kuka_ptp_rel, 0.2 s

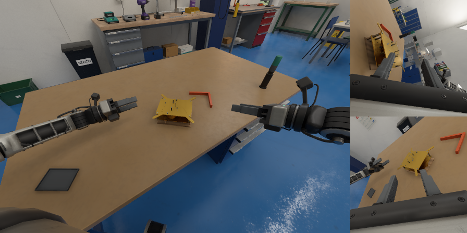R joints 117 56 -141 116 -118 -13 -128, 476 -107 231, 47 81 -34, 71 -58 -40, 50. L joints 15 66 -38 88 5 39 111, 503 294 153, 68 -73 0, -40 -37 83, 58. Torso joints 392. Base. Head 14 45. Camera 119 19 507, 69 17 -71, 24 -97 0

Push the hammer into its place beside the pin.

L: PTP_REL {A1 -0.76, A2 1.92, A3 0.88, A4 1.73, A5 1.16, A6 -0.35, A7 0.24}
